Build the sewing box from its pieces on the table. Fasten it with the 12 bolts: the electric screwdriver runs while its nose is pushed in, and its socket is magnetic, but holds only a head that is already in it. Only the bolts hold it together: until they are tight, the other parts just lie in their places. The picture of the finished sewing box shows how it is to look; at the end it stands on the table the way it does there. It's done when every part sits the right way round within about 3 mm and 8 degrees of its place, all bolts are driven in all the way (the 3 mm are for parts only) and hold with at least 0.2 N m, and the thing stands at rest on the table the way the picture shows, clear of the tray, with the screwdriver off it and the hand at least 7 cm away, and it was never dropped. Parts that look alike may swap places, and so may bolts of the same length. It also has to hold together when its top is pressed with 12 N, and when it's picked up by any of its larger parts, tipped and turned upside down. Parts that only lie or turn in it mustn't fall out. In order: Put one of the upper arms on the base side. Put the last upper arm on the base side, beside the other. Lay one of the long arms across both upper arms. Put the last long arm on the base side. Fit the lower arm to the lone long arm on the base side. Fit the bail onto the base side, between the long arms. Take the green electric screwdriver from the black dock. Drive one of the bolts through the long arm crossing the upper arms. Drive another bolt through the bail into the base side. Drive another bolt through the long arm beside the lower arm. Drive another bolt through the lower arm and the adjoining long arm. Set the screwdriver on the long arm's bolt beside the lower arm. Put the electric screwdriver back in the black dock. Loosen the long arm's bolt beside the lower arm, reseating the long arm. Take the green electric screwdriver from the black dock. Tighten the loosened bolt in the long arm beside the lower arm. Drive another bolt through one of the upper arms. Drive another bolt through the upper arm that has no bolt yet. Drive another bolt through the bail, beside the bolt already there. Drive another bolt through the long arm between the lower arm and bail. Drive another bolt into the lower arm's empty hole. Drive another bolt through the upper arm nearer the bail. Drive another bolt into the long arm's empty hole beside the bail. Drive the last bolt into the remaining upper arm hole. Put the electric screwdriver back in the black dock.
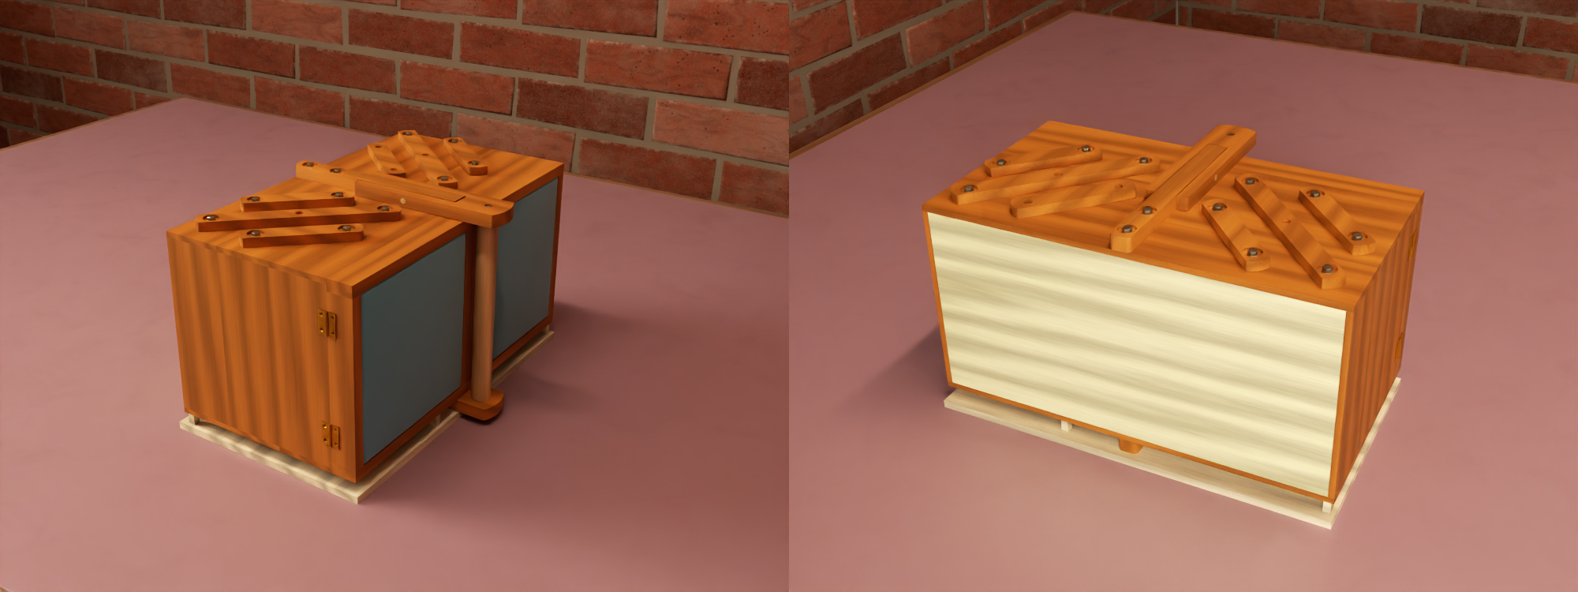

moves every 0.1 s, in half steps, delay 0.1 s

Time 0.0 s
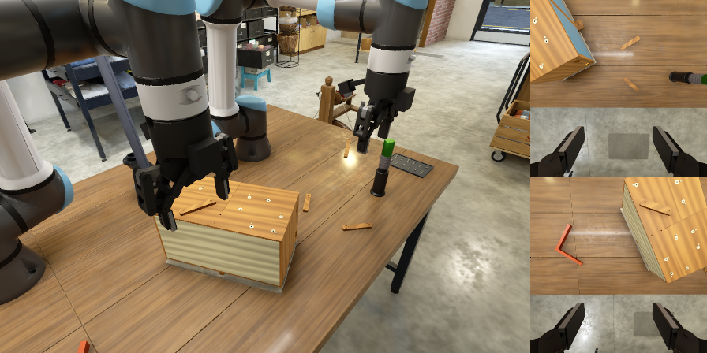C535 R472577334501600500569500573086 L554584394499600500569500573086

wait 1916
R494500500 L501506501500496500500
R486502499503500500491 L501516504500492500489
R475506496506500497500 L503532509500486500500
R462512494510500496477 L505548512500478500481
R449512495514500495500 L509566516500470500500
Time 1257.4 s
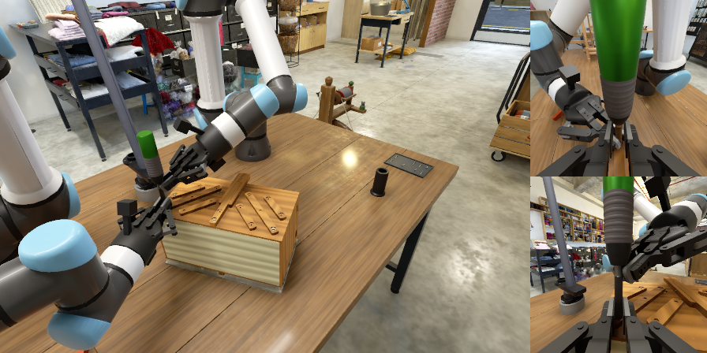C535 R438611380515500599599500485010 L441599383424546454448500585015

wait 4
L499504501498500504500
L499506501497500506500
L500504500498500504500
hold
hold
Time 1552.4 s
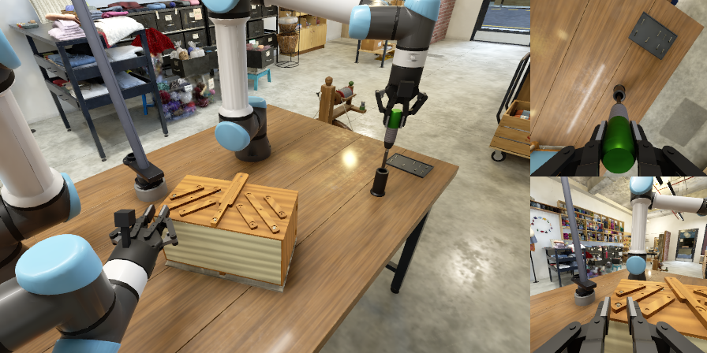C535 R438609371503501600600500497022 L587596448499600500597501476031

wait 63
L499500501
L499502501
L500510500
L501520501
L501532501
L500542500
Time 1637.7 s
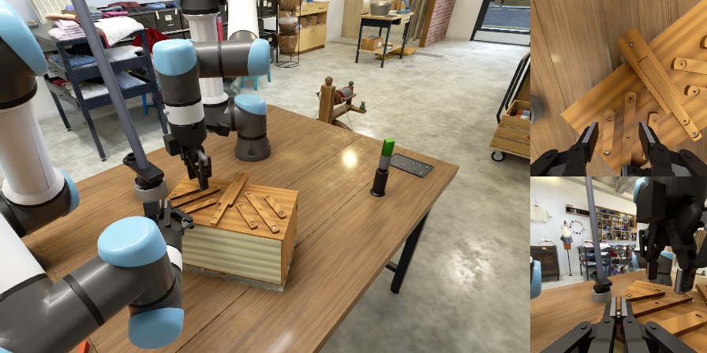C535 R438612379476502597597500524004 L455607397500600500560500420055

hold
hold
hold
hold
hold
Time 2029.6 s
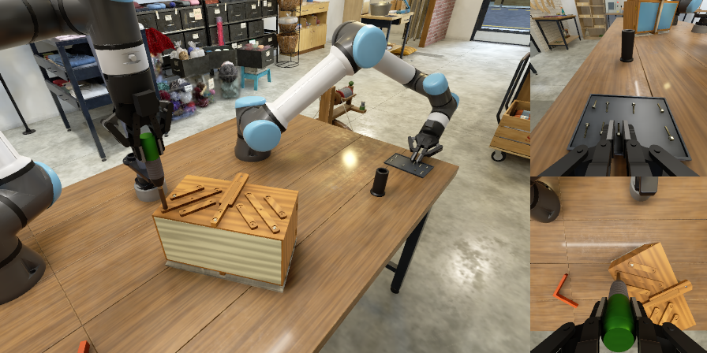C535 R438578380501600500569500572031 L634654492444552436425500566006

L500502500500500500494
hold
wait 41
L499500501
L499496501
L499490499
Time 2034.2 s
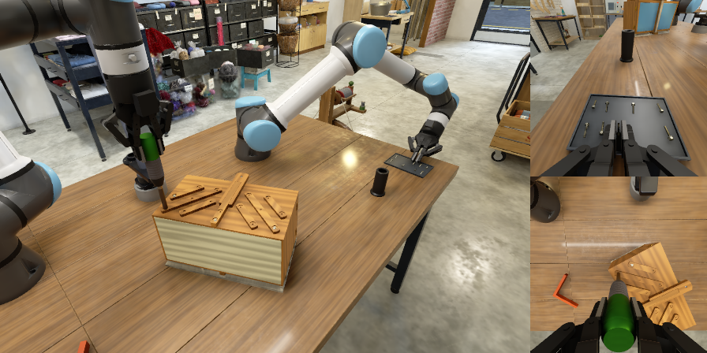C535 R438578380501600500569500572031 L634654492444552436425500566006

R500504500 L497480494500502497500
R500500500 L490470490497508494500
R500494500 L478460482495514491500
R500486500 L466460472492520486500
R500474500 L452460460489528480500
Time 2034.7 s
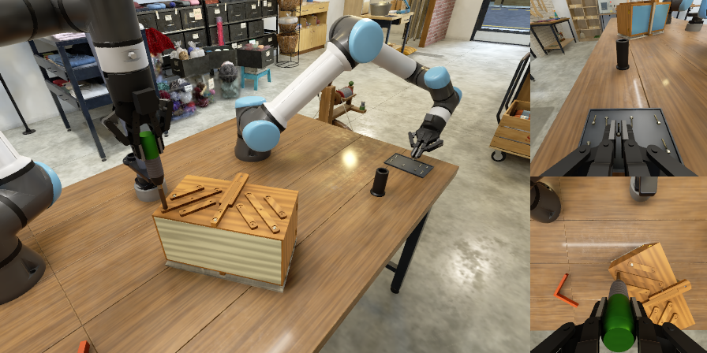C535 R438576380500600500569500572031 L629645487442554439432508573006

R499462499 L444464451487534477500
R495460494 L440466447484538474500
R488464490 L438466445481540474500
R482466487 L437464444481540474500
R479470484 L437462444481540477500
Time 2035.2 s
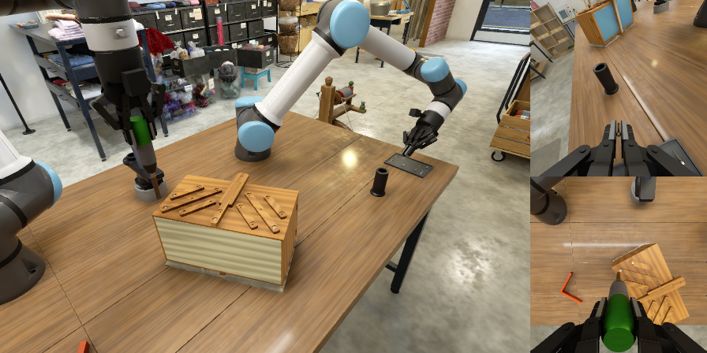C535 R436568378501600500569500572031 L614637475437559450462532587006

R478478482 L438464445481542477500
R482486484 L438466445481542477500
R488490490 L437466444480542478500
R492492494 L437466444478542479500
L439468442478542479500
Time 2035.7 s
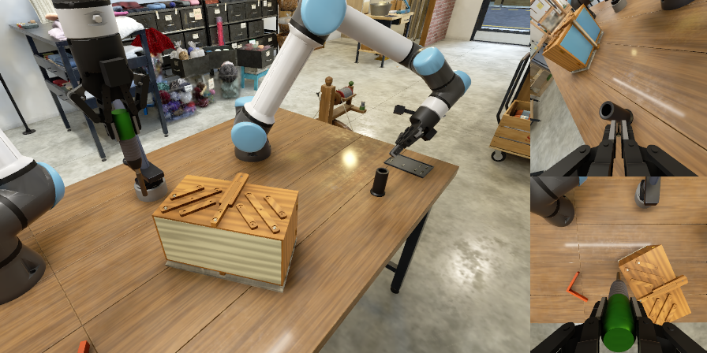C535 R431563375501600500569500572031 L597627459434566464507553585006

L439466442478542479500
L438464445478542482500
L437464444478544482500
L438468445477544484500
L438468445477544484500
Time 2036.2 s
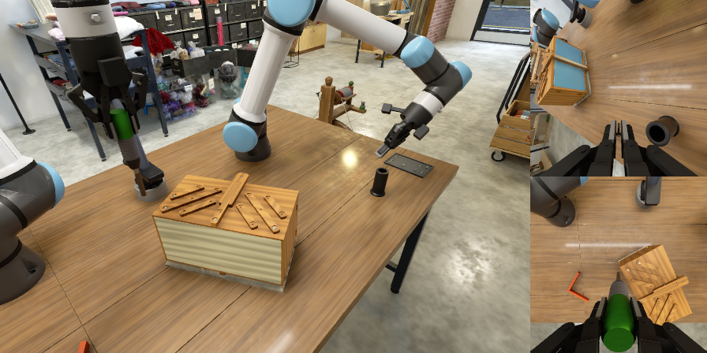C535 R431563375500600500569500572031 L577617442434572478552564556006

L437466447478544485500
L434464444478544485500
L433466442476544486500
L434464441476546489500
L437464441476546489500
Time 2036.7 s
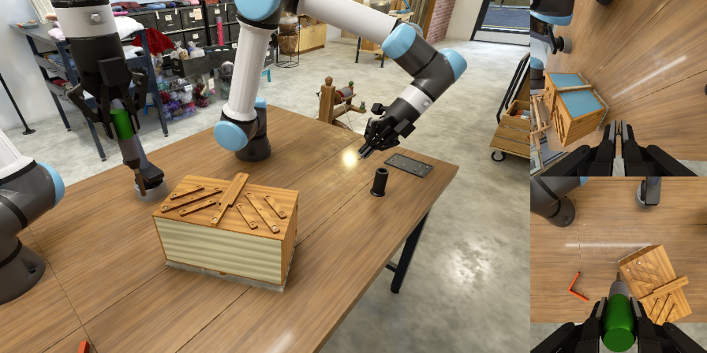C535 R431563375500600500569500572031 L561609428438577488575563518006

L440464441476546489500
L441466443476544489500
L440468441476546492500
L440468444476546492500
L440470444476546492500
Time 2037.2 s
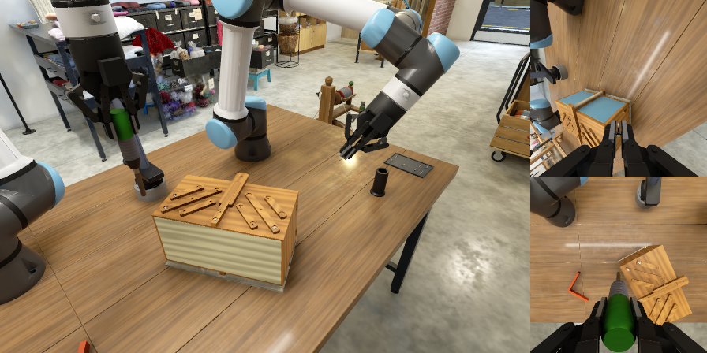C535 R431563375500600500569500572031 L542598411443582499577553464006

L437476444476546492500
L433486442478548493500
L430492442478548493500
L432496441478548493500
L432498441476546495500
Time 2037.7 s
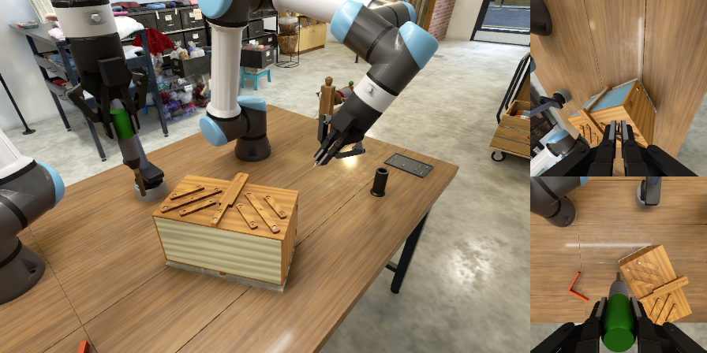C535 R431563375500600500569500572031 L526594396449586505557537427006

L432502441476546495500
L433504439476548495500
L434508441479548495500
L434514444479548498500
L437518444479548498500
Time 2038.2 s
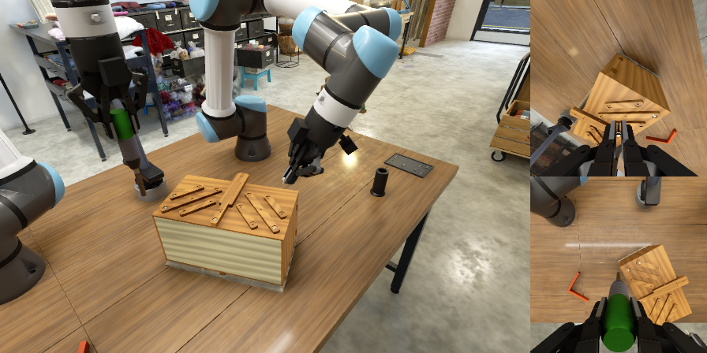C535 R431563375500600500569500572031 L507596380457590508517517403006

L441522445480546496500
L448524450483540497500
L459528462486530499500
L471530472489520500500
L485528484493512498500
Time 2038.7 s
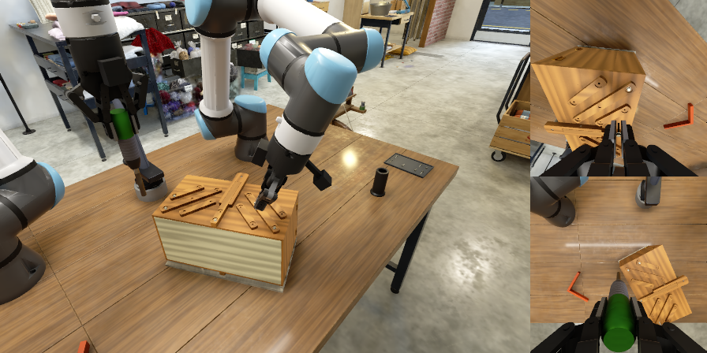C535 R431563375500600500569500572031 L493602367462592510481502402006

L493524493497506500500
L499518499
L500510500
hold
hold
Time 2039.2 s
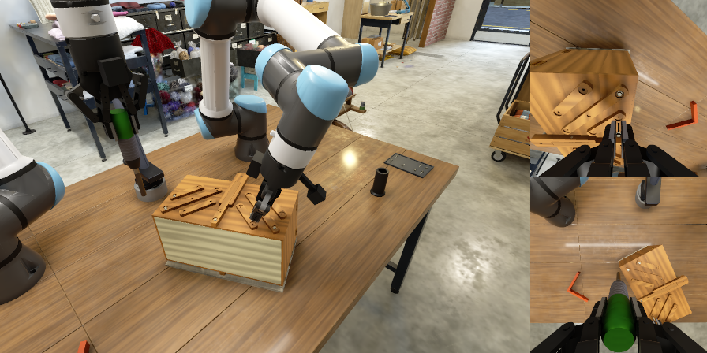C535 R431563375500600500569500572031 L491607366462592509477500403006

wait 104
L500502500
L500504500
L500506500
L500508500
L500508500
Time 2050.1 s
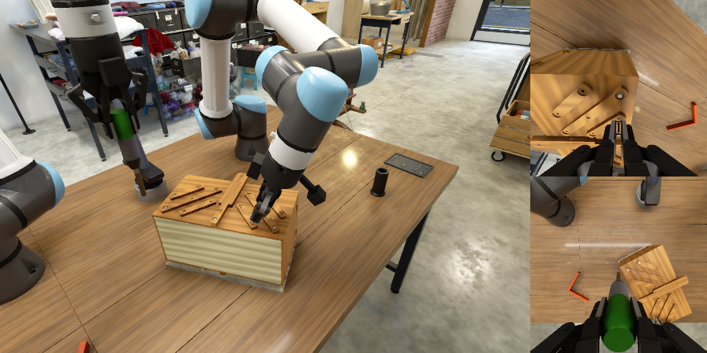C535 R431563375500600500569500572031 L491608366463592509477500403006

L500506500
L500504500
L500504500
L500504500
L500504500
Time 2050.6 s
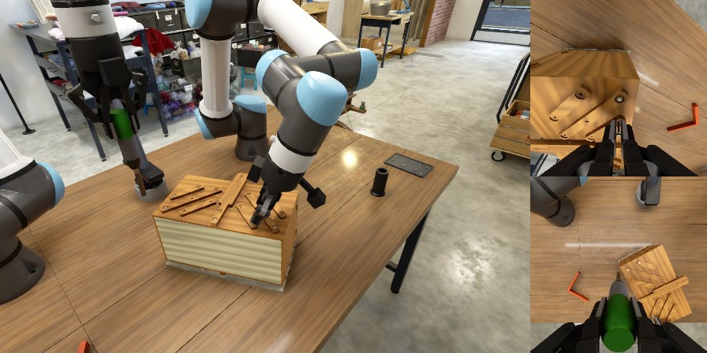C535 R431563375500600500569500572031 L491610366463592509477500403006

hold
L500502500
hold
L500502500
hold
hold
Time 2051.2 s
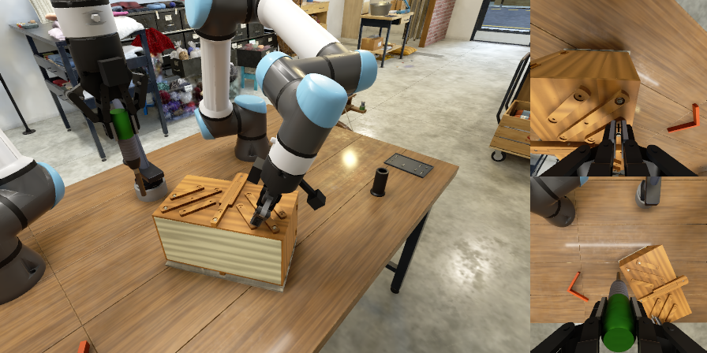C535 R431563375500600500569500572031 L491610366463592509477500403006

hold
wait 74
L500502500
hold
hold
L500500500500500500514
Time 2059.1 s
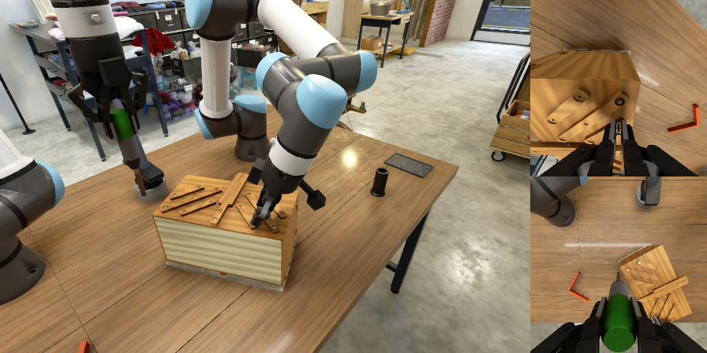C535 R431563375500600500569500572031 L491611366463592509477500403006

L500500500500500500504
hold
hold
hold
hold
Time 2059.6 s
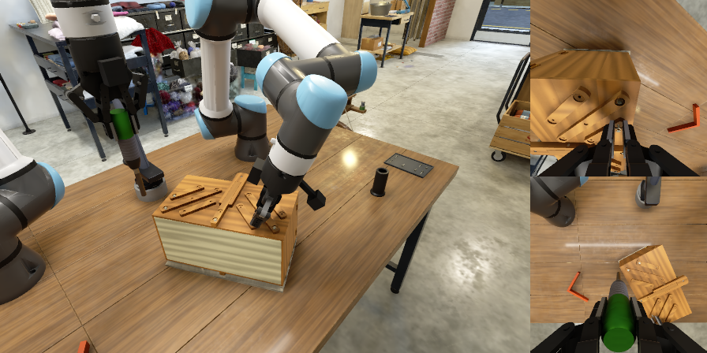C535 R431563375500600500569500572031 L491611366463592509477500403010

R504498499
R512494495 L501496499
R522492488 L501490499
R535488479 L503484500
R549482471 L507474507499500496500
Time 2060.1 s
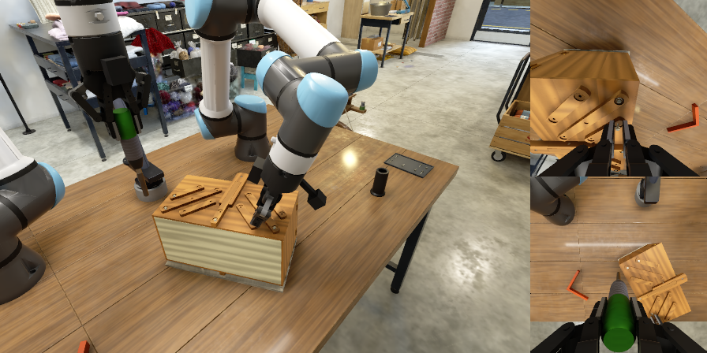C535 R435562373500600500569500572031 L492609365463592509477500403010

R565476464 L511462515496500493500
R575474460 L515454525493502487500
R578474455 L520454542492504480500
R578474452 L522450556491504473497
R575476455 L526450569489504467500
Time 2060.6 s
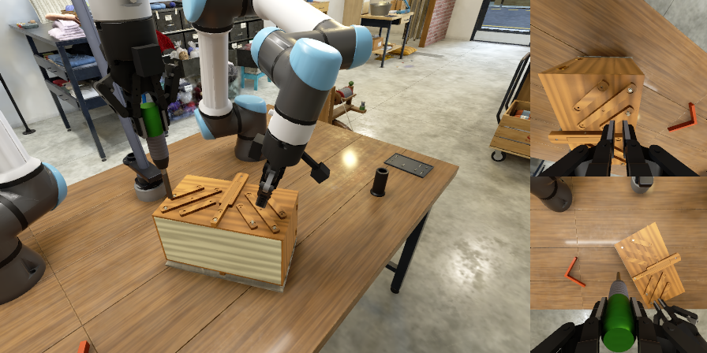C535 R452556363500600500569500572031 L495600371472596505475498403010

R575482463 L528452575487504466500
R574494477 L527452576489506464500
R570510493 L521458567487506463500
R569526510 L512464557486506458500
R563538524 L497480538487504457495
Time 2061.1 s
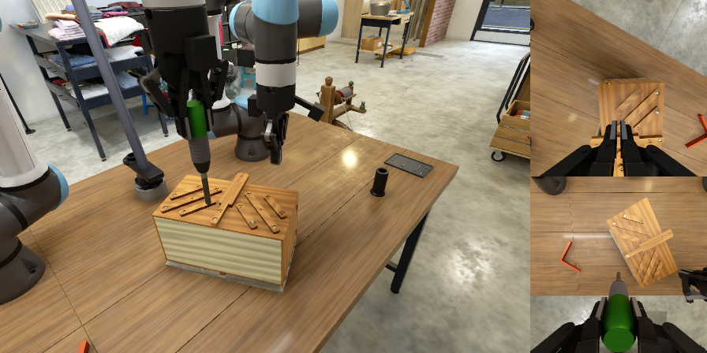C535 R472553355500600500569500572031 L502587390503600493470494405004

R558546536 L480496513487504457500
R552548539 L464512490486506456500
R541550530 L447528467488506454500
R528544521 L437538452486504453500
R516534515 L431542446485502451500
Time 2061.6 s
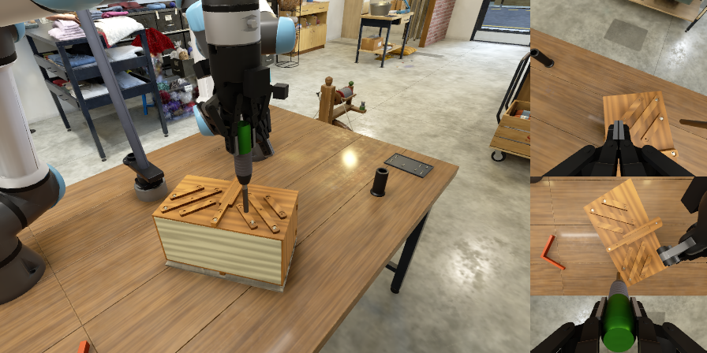C535 R487566363500600499569501572031 L496587392541589480463496407000

R508524509 L435540451485502454500
R504516502 L446542457486504458500
R500506500 L460538466489504467500
R500502500 L473538476492502477500
L485536484495500486500
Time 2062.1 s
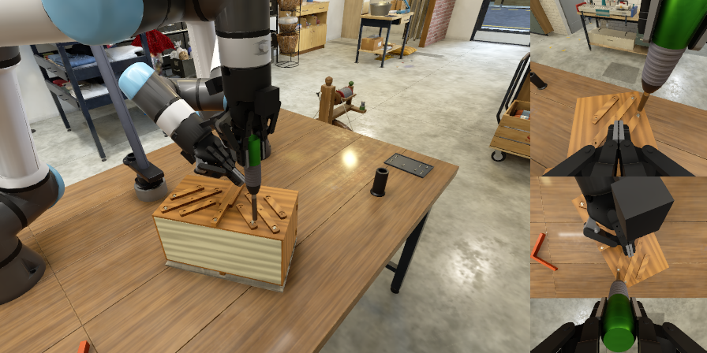C535 R490572365500600500569500572031 L481597380571564469460500408000

L497532491496500493500
L503524494
L504514499
L503508500
L501504499
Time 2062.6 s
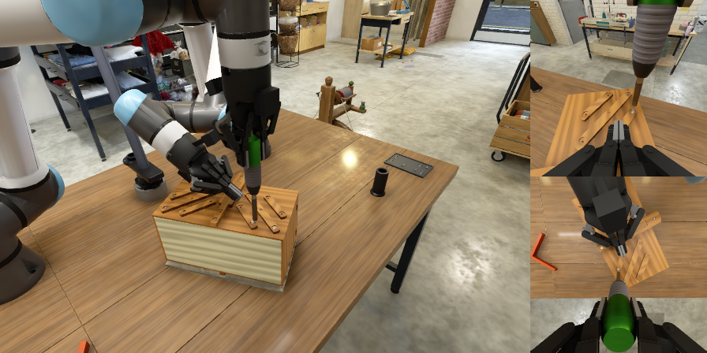C535 R490573365500600500569500572031 L480604378575558468460500408000

hold
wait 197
L500502500
L503506500
L506512497
L509516495
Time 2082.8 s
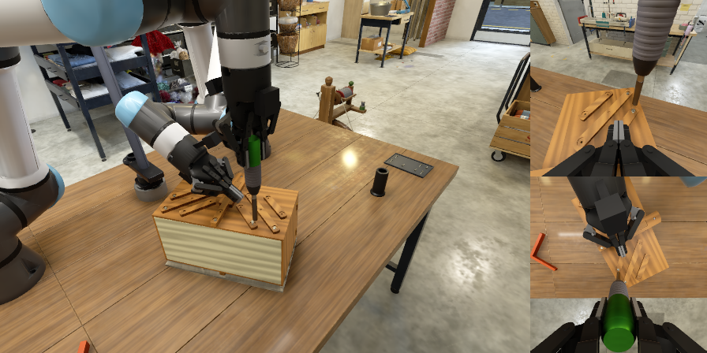C535 R490573365500600500569500572031 L480605378575558467460500408000

L509516495
L507516496
L504512496
L503508497
L501506499
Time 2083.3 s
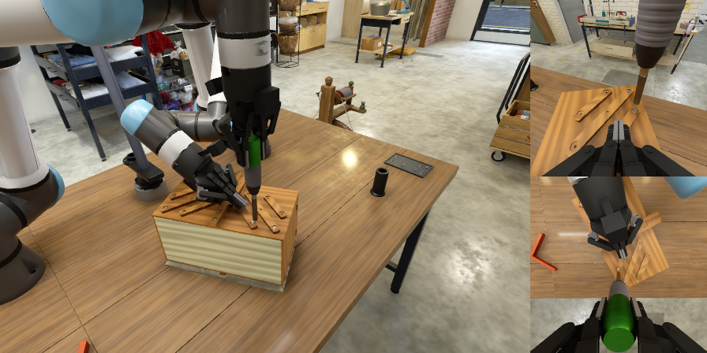C535 R490573365500600500569500572031 L482609377575558468460500408000

L500504500
L500504500
hold
hold
hold
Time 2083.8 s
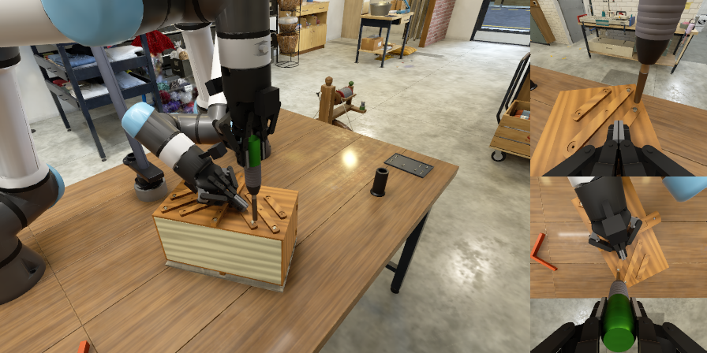C535 R490573365500600500569500572031 L482611377575558467460500408000

hold
hold
hold
hold
hold
hold
hold
hold
hold
L500502500
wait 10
L501504501
hold
hold
L500506500
hold
hold
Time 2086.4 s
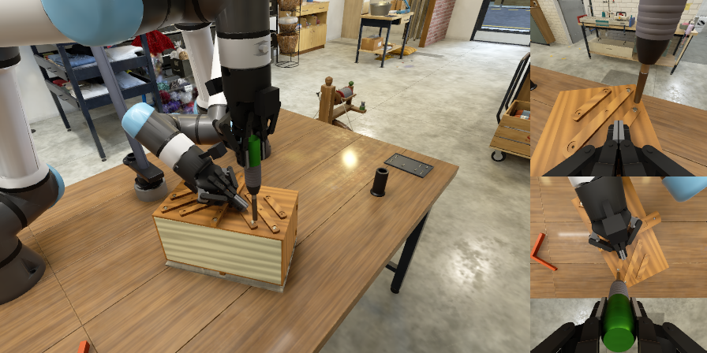C535 R490573365500600500569500572031 L482611377575557467460500408000

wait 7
R497498500
R496500501
R497502503
R494506505
R493506507
R496506504
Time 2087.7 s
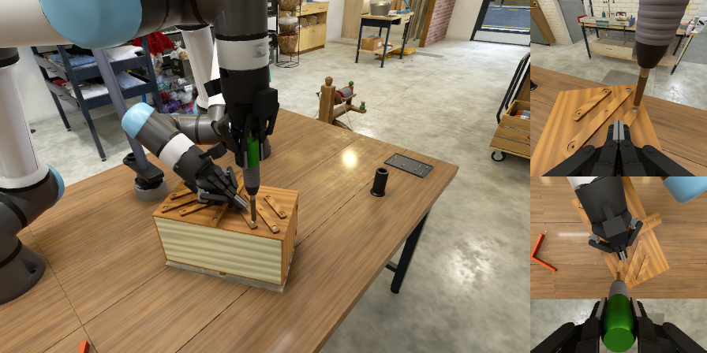C535 R489573366500600500569500572031 L482611377575557467460500408000

R499506501
R499504501
R500502500
R500502500
R501502499
